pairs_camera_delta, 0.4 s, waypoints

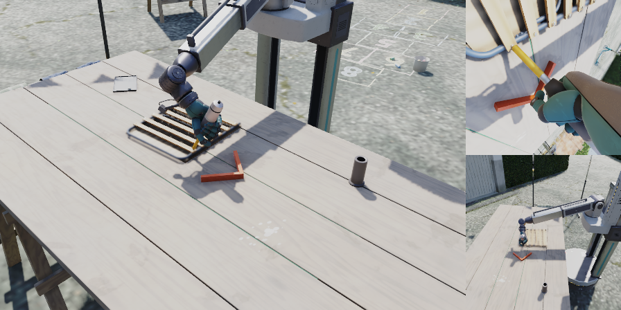R -70 -34 1396, 24 87 -44, 69 16 70, 0, tips 36 65 102, 19 31 74, 5 29 74, -8 26 69, -21 27 70. Base. Camera 853, 1 -83 -56

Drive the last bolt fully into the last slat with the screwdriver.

position x=-1 y=-11 z=-5 rotation rx=+0.3 ry=+0.0 rz=+0.0 thumb thumb_x=-2 thumb_y=+4 thumb_z=-3 index index_x=+1 index_y=-1 index_z=-9 middle middle_x=+1 middle_y=-1 middle_z=-2 ring ring_x=-1 ring_y=+3 ring_z=-16 little little_x=+3 little_y=+0 little_z=-16
